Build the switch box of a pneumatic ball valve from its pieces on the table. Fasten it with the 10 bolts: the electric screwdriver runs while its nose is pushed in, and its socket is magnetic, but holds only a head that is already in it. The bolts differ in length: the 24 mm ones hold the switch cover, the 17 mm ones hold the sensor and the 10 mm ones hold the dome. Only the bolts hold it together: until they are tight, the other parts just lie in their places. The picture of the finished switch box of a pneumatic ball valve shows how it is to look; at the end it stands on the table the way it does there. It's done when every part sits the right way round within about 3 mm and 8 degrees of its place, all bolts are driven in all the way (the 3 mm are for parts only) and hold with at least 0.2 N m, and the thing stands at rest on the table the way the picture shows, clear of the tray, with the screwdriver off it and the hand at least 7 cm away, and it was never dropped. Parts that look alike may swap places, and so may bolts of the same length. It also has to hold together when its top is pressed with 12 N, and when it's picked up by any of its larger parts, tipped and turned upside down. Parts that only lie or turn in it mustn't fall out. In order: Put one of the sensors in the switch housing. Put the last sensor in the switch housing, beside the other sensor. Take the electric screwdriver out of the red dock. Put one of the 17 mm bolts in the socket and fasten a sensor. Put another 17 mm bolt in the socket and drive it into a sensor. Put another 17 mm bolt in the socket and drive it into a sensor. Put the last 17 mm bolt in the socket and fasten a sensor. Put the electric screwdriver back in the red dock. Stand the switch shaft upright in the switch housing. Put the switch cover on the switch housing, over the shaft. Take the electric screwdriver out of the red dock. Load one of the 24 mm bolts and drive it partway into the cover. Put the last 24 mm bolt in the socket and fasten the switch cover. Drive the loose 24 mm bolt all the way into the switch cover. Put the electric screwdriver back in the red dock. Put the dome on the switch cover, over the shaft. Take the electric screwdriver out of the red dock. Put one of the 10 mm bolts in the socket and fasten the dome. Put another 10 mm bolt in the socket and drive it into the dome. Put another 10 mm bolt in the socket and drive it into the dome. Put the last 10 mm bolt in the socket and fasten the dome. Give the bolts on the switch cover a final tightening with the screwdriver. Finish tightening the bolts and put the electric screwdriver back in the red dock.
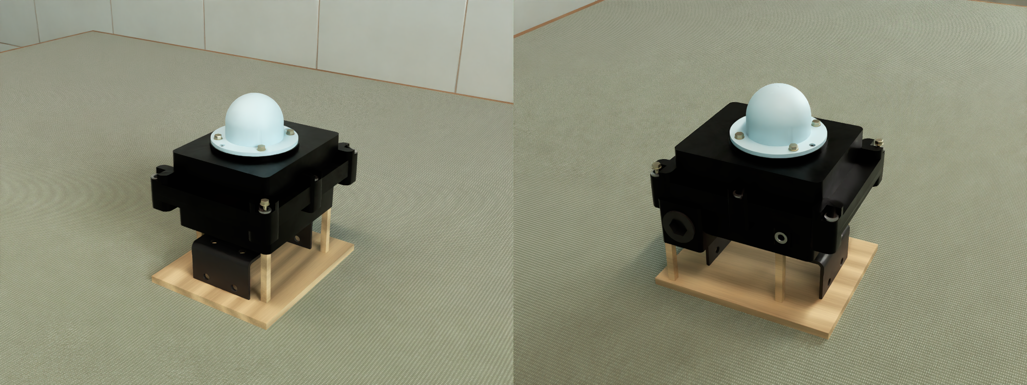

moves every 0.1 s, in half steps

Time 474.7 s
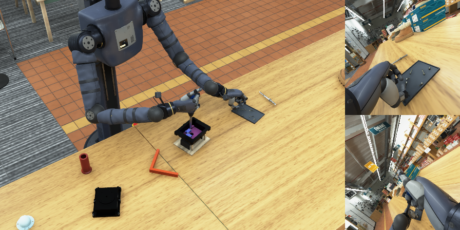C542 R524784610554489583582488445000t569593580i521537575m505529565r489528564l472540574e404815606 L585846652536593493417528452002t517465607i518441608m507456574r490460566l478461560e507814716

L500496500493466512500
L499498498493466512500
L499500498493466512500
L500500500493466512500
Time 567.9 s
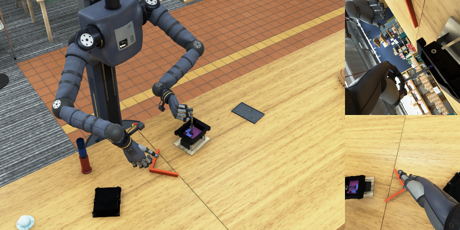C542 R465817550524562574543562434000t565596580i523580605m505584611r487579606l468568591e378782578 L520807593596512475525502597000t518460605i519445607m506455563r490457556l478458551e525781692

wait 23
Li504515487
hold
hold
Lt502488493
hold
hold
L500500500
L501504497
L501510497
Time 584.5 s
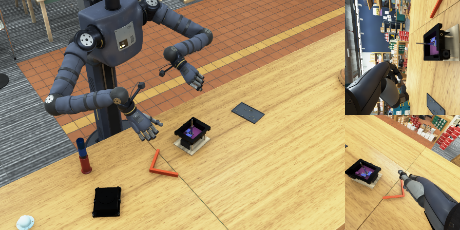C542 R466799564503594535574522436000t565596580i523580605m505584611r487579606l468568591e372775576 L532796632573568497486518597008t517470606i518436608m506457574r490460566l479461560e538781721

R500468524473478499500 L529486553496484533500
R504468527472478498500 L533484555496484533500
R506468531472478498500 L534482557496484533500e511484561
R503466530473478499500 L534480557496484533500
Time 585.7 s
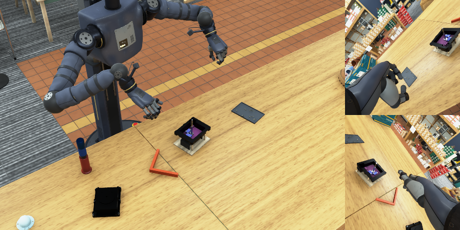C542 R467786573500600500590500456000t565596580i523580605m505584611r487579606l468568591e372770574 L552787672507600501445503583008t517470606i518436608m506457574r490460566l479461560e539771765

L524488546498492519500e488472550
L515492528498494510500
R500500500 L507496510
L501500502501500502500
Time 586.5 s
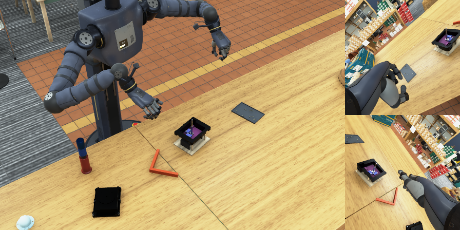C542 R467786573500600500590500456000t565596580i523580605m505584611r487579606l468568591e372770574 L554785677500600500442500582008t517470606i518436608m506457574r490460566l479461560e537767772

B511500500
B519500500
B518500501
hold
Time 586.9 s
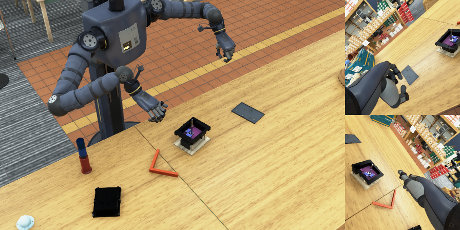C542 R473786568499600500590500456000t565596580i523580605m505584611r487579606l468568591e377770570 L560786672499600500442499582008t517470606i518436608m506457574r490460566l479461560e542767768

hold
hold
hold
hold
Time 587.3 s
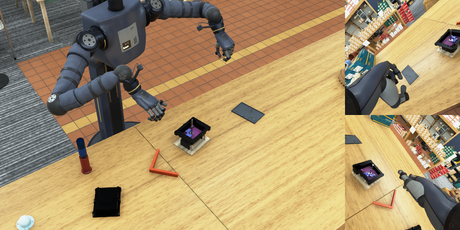C542 R472785569500600500590500456000t565596580i523580605m505584611r487579606l468568591e378770570 L558785673500600500442500581008t517470606i518436608m506457574r490460566l479461560e542767768

R504504494 L504504494
hold
hold
hold
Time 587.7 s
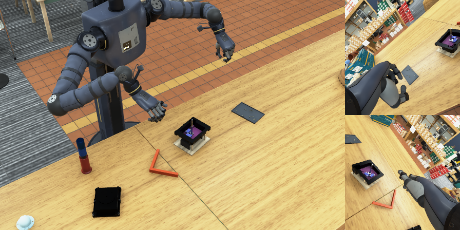C542 R472785569500600500590500456000t565596580i523580605m505584611r487579606l468568591e377770570 L558785673500600500442500582008t517470606i518436608m506457574r490460566l479461560e542767767

R503500501 L501500502
R502502499 L502502499
hold
hold
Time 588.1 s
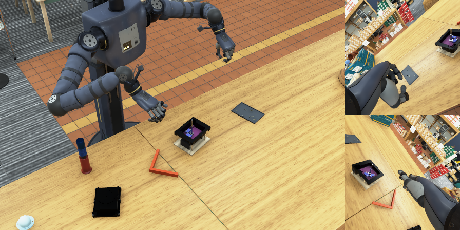C542 R472786569500600500590500456000t565596580i523580605m505584611r487579606l468568591e377770570 L559786673500600500442500582008t517470606i518436608m506457574r490460566l479461560e542767768

hold
hold
hold
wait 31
Rt502497501i500501502
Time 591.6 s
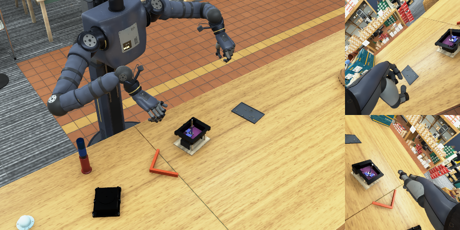C542 R472786569500600500590500456000t565596580i523580605m505584611r487579606l468568591e377770570 L559786673500600500442500582008t517470606i518436608m506457574r490460566l479461560e542767768

Rt511480513i500506511m500503503r500495499l500499500
Rt507449532i500515519m501510509r500480491l501494497
Rt480421542i501526514m501517512r502467476l505478488
Rt443414531i500517507m502517510r503469466l509473479
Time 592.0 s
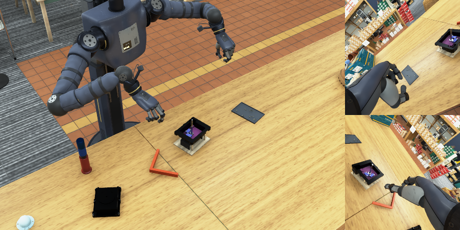C542 R472786569500600500590500456050t564535618i524603623m505598622r488552590l467552583e377770570 L559786673500600500442500582008t517470606i518436608m506457574r490460566l479461560e542767768

Rt449439514m501509505r503482471l512481475
Rt465467499i500500501m501505502r501494484l508492482
Rt486488497r500498494
Rl501499496
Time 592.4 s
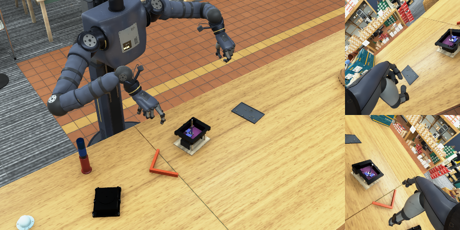C542 R472786569500600500590500456096t517489623i524606624m507606625r490540567l478539562e377770570 L559786673500600500442500582008t517470606i518436608m506457574r490460566l479461560e542767768

Rr500500499
hold
Rl500500499
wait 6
R505502491500506500500
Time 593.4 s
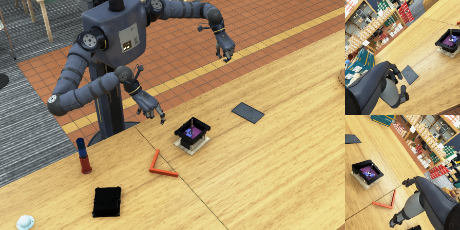C542 R472786569500600500589500455096t515488623i524606624m507606625r490540566l478539560e377770570 L559786673500600500442500582008t517470606i518436608m506457574r490460566l479461560e542767768

R508504479500514500500
R512510464500522500500
R515514451500530500500
R512516446500534500500
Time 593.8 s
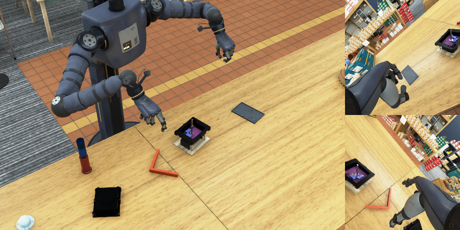C542 R475788560500600500580500439096t515488623i524606624m507606625r490540566l478539560e381772570 L559786673500600500442500582008t517470606i518436608m506457574r490460566l479461560e542767768

R507516446500536500500
R499516447498538501500
R497518451498538501500
R493518452500538500500
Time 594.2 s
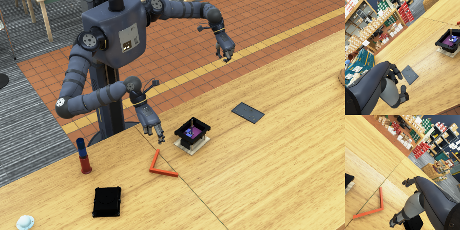C542 R475792549500600500559501420096t515488623i524606624m507606625r490540566l478539560e385774569 L559786673500600500442500582008t517470606i518436608m506457574r490460566l479461560e542767768

R490520456500538500500
R488522457498538501500
R487522458498538501500
R485520459499538498500
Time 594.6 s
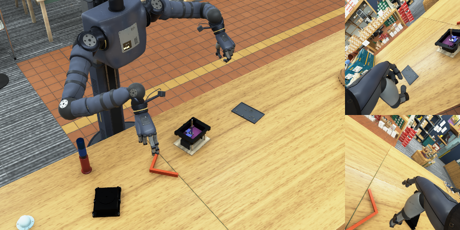C542 R472797539500600501534501406096t515488623i524606624m507606625r490540566l478539560e388775570 L559786673500600500442500582008t517470606i518436608m506457574r490460566l479461560e542767768

R484522461500538500500
R482522462498538501500
R479522461498538501500
R478522464500538500500
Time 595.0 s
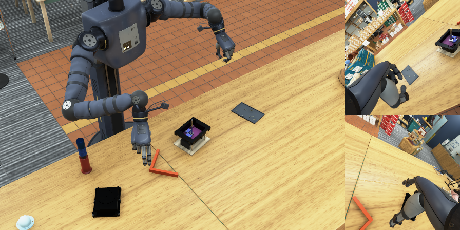C542 R468802530500600500505500400096t515488623i524606624m507606625r490540566l478539560e391777570 L559786673500600500442500582008t517470606i518436608m506457574r490460566l479461560e542767768

R479520466500538500500
R477520466498538501500
R476522467498536501500e513500500
R476524467500536500500
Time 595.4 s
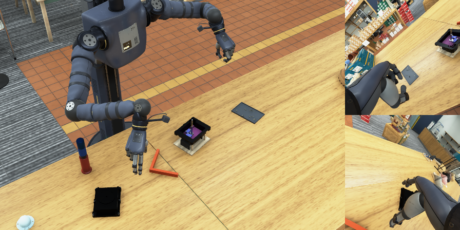C542 R463806523500600500477500403096t515488623i524606624m507606625r490540566l478539560e394779571 L559785673500600500442500582008t517470606i518436608m506457574r490460566l479461560e542767768

R473524466500538500500
R473524466500538500500
R472522469500538500500
R471524472498538501500
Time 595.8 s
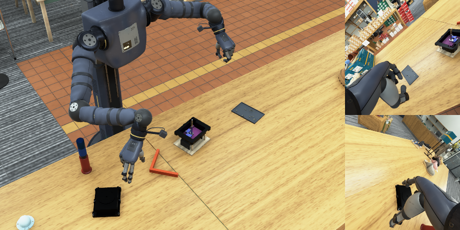C542 R457812516500600501450501414096t515488623i524606624m507606625r490540566l478539560e398780571 L559786673500600500442500582008t517470606i518436608m506457574r490460566l479461560e542767768

R470528474498538501500
R467528476500538500500
R466526474500538500500
R464526475501536502500
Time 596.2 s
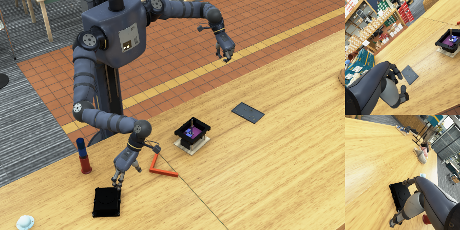C542 R450818510500600501427501431096t515488623i524606624m507606625r490540566l478539560e401781572 L559786673500600500442500582008t517470606i518436608m506457574r490460566l479461560e542767768

R463526478501536502500
R460528481498538501500
R458530482498538501500
R458532487500538500500
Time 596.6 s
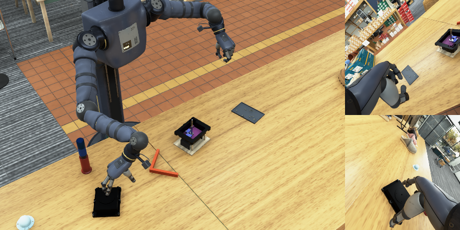C542 R441824506500600501411500455096t515488623i524606624m507606625r490540566l478539560e405781572 L559786673500600500442500582008t517470606i518436608m506457574r490460566l479461560e542767768

R458532491500538500500
R455536495500538500500
R454538497500536500500
R455536503498534501500
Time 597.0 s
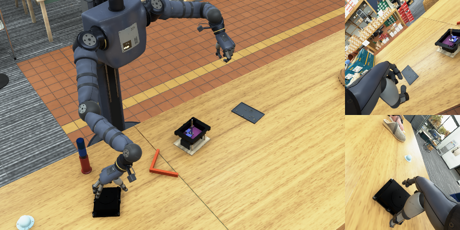C542 R432832505500600501402501482096t515488623i524606624m507606625r490540566l478539560e407782573 L559786673500600500442500582008t517470606i518436608m506457574r490460566l479461560e542767768

R458532509498532501500e491504500
R469532508500522500500
R483534506
R495524504
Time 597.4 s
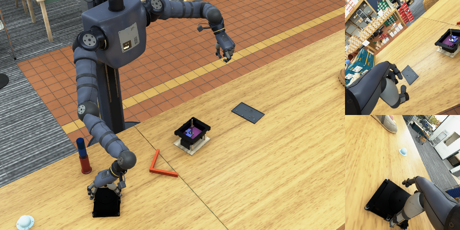C542 R426840506500600500400500495096t515488623i524606624m507606625r490540566l478539560e406784573 L559786673500600500442500582008t517470606i518436608m506457574r490460566l479461560e542767768

hold
hold
R500500500
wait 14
R500500500
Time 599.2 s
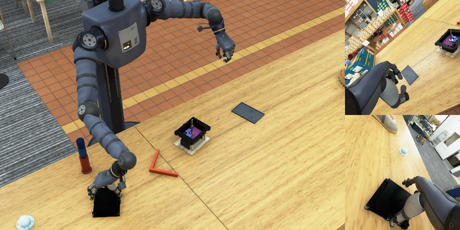C542 R426840506500600500400500494096t515488623i524606624m507606625r490540566l478539560e406784574 L559786673500600500442500582008t517470606i518436608m506457574r490460566l479461560e542767768

R500506500
R502512499501502502500
R501514502
R501510502
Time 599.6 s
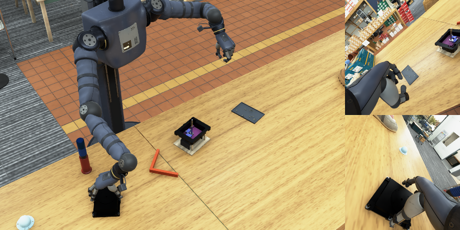C542 R426842506500600501400500495096t515488623i524606624m507606625r490540566l478539560e408784574 L559786673500600500442500582008t517470606i518436608m506457574r490460566l479461560e542767768

R501508502
hold
hold
Rt500504501i500495501m500496500
Rt500506502i500495502m500497501r500500499
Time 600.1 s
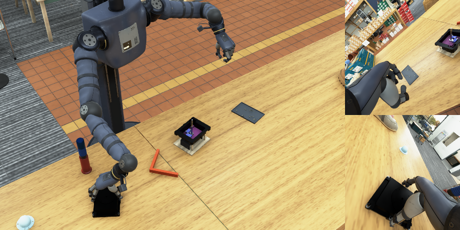C542 R426843506500600501400500495096t515490624i524603625m507604625r490540566l478539560e408784574 L559786673500600500442500582008t517470606i518436608m506457574r490460566l479461560e542767768

Rt500520504i499489503m500490501r500500497l500500498
Rt501536503i499481503m500481500l501500497
Rt500529502i499484501m500484499r500500497
Rt500518502i500489501m500492500r500500497l501501497
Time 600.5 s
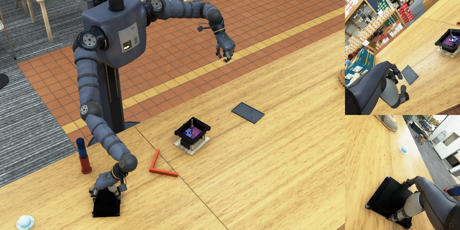C542 R426843506500600501400500495085t515497626i523597626m507598626r490540563l479539557e408784574 L559786673500600500442500582008t517470606i518436608m506457574r490460566l479461560e542767768

R500504500t500508501i500496500m499498500r500500497
R500508500t500504501i500498500m499500500r500500497l501501498
R501510502t500502500i500499500m500501500r500500497l500500498
Rt500501500i500499500m500501500r500501498l500500498
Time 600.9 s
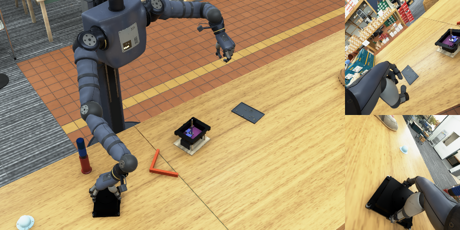C542 R426844506500600501400500495089t515496625i524599625m506599626r490540559l479540554e409784574 L559786673500600500442500582008t517470606i518436608m506457574r490460566l479461560e542767768

Rt501500500i500499500m500501500l500501499
Rt500504501i500497501m500499500r500501501l500500501
R500502500t500520503i499490502m500491500
Rt501538501i499481502m500482499r500501500
Rt502548498i499476502m500478499r500501498l500501499
Rl501501498
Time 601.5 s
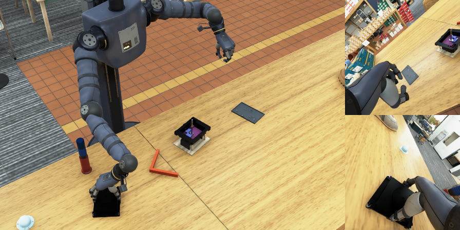C542 R427844506500600501400500495085t515498626i524598626m506598625r490542559l478541554e409785574 L559786673500600500442500582008t517470606i518436608m506457574r490460566l479461560e542767768

Rt502547496i499474501m500477498r499501498
Rt502546496r499501498l500501498
hold
hold
Rl500500499
Ri498475501
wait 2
R500496500r500500499
R500490500t503546496
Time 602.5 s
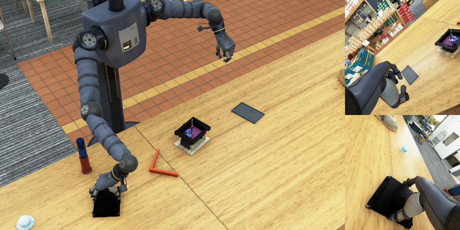C542 R427844506499600501400500495084t515498626i524597626m507598625r490543556l478542551e409785574 L559786673500600500442500582008t517470606i518436608m506457574r490460566l479461560e542767768

R500480500m499477498
R500472500
R500468500
R500472500
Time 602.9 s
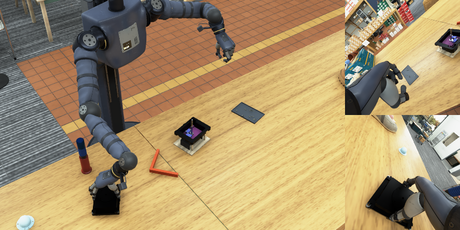C542 R427839506500600501400500495084t516498626i523597626m506598625r490543556l478542551e407784574 L559786673500600500442500582008t517470606i518436608m506457574r490460566l479461560e542767768

R500482500
hold
hold
Rt502546496
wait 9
Rt501546496
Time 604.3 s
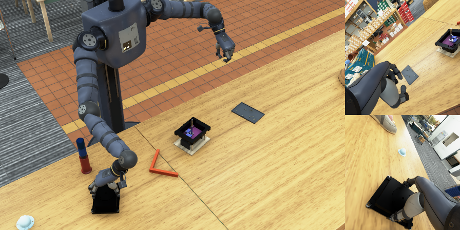C542 R427838506500600501400500495084t515498626i523597626m506598625r490543556l478542551e407783573 L559786672500600500442500582008t517470606i518436608m506457574r490460566l479461560e542767768

hold
hold
hold
hold
hold
hold
hold
hold
Rt503546496
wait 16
R507496501500496500500
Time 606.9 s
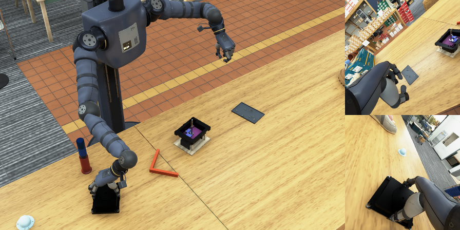C542 R427838506500600501400500495084t515498625i523597626m506598625r490543556l478542551e407783573 L559786672500600500442500582008t517470606i518436608m506457574r490460566l479461560e542767768

R522494499500492500500
R539490499499486498500
R555486499497480499500
R562480504498474501500
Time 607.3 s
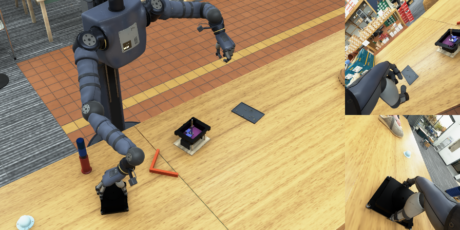C542 R436836506500600500402500482084t515499626i523597626m506598625r490543556l478542551e411783574 L559786672500600500442500582008t517470606i518436608m506457574r490460566l479461560e542767768

R562478510500472500500
R561476517500470500500
R560476520500470500500
R558474524499470498500
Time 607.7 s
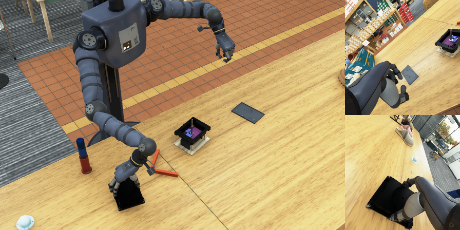C542 R450831509500600500408500461084t515499626i523597626m506598625r490543556l478542551e414783575 L559786672500600500442500582008t517470606i518436608m506457574r490460566l479461560e542767768

R557472526499470498500i499474500e499502498
R552472531500472500500
R549472530500472500500t502545497i499474501
R549474530500470500500
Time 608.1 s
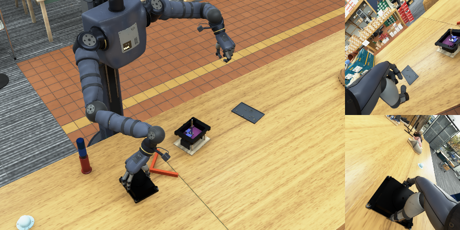C542 R461826516500600500419500441084t515499626i524597626m506598625r490543556l478542551e414784575 L559786672500600500442500582008t517470606i518436608m506457574r490460566l479461560e542767767

R549478528500470500500
R547480529501470497500
R546480531501470497500
R544478532500470500500
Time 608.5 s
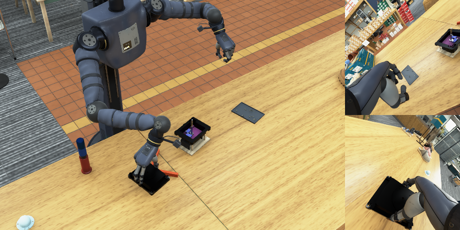C542 R471822522500600500435500424084t515498625i524597626m506597625r490543556l478542551e415785575 L559786672500600500442500582008t517470606i518436608m506457574r490460566l479461560e542767767

R544476532500470500500
R542476533500470500500e503494496
R541478536500470500500
R539478535499472498500
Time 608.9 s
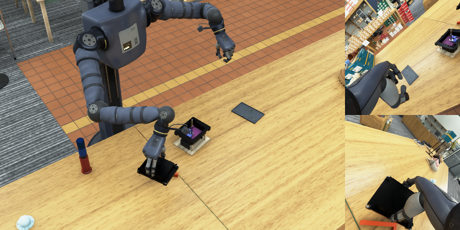C542 R481818530500600500453500412084t515498625i524597626m506597625r490543556l478542551e416784575 L559786672500600500442500582008t517470606i518436608m506457574r490460566l479461560e542767767

R539478535499470498500
R539480535500470500500
R537478536502470499500t503545497
R538478538502470499500
